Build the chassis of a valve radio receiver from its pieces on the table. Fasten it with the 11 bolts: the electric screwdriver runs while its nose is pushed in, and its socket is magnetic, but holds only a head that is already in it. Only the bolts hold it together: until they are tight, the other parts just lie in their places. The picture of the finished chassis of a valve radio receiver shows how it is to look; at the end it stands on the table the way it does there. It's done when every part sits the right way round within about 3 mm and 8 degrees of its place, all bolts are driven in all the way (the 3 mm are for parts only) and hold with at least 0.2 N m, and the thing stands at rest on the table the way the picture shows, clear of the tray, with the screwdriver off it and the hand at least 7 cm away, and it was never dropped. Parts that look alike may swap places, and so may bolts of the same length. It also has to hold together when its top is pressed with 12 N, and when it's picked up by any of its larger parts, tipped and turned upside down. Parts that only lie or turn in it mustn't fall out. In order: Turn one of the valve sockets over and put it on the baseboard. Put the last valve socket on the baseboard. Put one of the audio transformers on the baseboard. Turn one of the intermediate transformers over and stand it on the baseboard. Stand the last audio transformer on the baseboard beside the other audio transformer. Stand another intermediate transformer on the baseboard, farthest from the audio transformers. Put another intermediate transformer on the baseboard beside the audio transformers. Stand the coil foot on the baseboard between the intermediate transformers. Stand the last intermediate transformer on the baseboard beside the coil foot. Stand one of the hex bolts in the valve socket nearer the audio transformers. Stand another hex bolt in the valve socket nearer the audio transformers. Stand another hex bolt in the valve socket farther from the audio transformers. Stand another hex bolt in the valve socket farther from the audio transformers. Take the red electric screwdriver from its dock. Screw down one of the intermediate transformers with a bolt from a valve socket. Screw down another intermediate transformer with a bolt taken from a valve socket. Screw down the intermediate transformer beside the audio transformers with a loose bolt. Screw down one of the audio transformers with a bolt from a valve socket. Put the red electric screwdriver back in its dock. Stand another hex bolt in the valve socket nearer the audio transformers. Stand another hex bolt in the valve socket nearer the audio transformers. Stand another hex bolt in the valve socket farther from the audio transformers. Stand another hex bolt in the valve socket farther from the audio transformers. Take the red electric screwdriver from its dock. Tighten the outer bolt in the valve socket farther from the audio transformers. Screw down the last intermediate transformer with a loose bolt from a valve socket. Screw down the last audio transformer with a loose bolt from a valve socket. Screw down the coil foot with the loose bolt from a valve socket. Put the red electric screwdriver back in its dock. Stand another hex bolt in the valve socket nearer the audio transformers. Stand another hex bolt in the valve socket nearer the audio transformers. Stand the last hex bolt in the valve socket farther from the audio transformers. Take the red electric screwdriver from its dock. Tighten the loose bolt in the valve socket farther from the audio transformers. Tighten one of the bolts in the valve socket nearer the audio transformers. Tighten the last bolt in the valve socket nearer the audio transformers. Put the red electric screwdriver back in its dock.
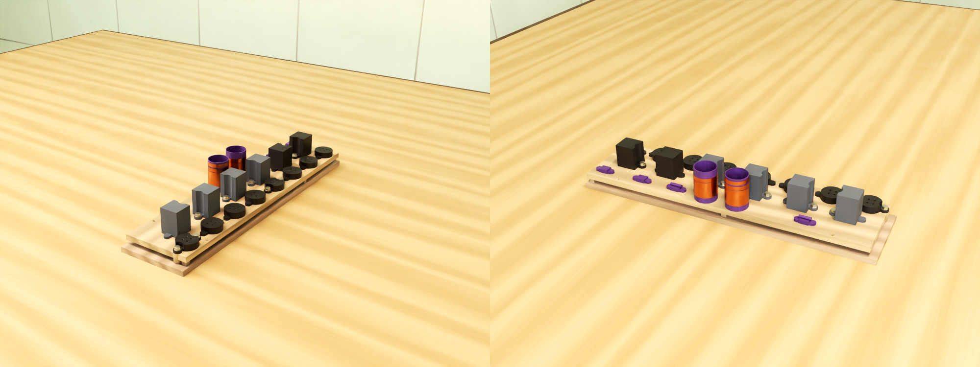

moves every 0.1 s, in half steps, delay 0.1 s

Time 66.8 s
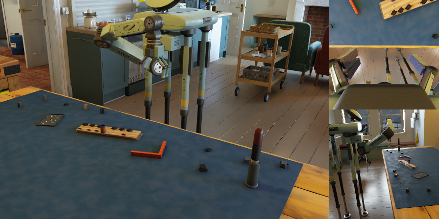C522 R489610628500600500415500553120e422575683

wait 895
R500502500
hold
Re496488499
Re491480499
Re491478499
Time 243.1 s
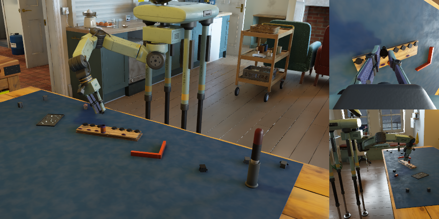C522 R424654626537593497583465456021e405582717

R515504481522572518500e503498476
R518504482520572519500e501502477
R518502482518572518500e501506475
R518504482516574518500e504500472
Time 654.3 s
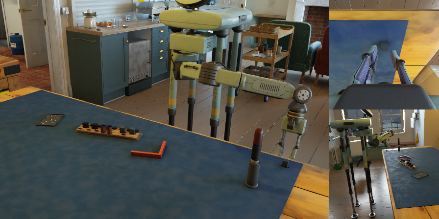C522 R630664541491599487584500446035e551593577

R498520499517500488500
R501516502
hold
R500502500500500500500
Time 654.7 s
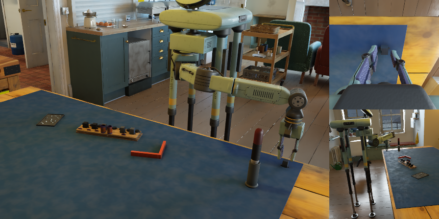C522 R629667541500600499584500446035e546599575

hold
hold
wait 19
R501510502502500499500
R502522501
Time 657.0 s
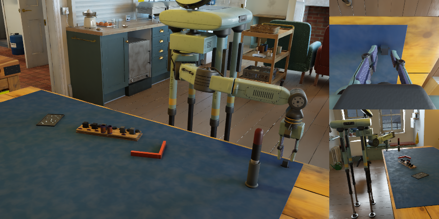C522 R629667541500600499584500446035e546599575

R502528501
R501526502
R499518502
hold
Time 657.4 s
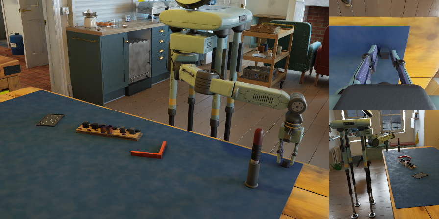C522 R630672541500600500584500446035e546602575

hold
R500500500500500500477
hold
hold
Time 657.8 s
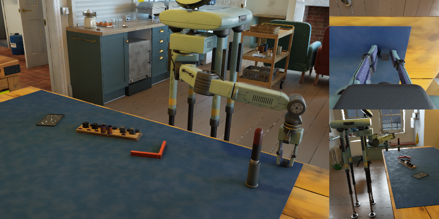C522 R629673541500600500584500446034e546602575

hold
hold
hold
hold
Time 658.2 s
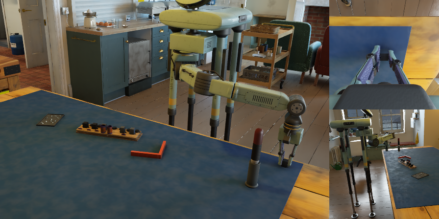C522 R629673541500600500584500446020e546602575

hold
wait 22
R500492500
R501478498
R499458498500498500500
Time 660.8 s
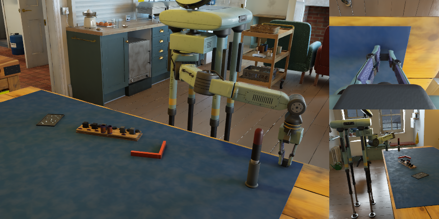C522 R629672541500600500584500446020e546602575

R494436502500496500500
R476430510500486500500
R444452521500468500500
R417478530502456499500
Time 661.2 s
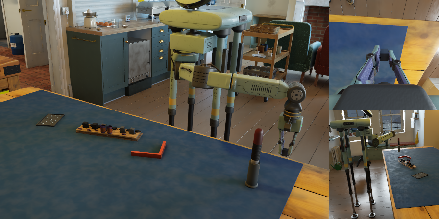C522 R624658543500600499590499457020e539594575

R403494532502450499500
R399498533502448501500
R402500534502448501500
R402502534502448501500
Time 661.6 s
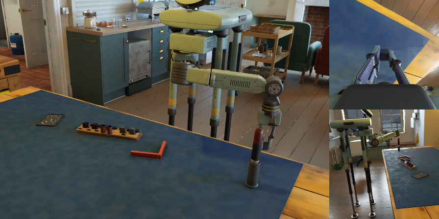C522 R606657549501600499599499489020e521592575

R400502535501448502500
R402502536501448502500
R402500536502448501500
R400500535502448501500
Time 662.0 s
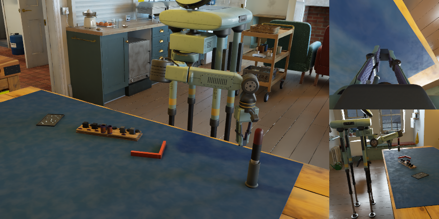C522 R584657557500600499596500528020e499592580

R401500532502450499500
R403502532502450501500
R403502532501448502500e413518558
R403498532501448502500
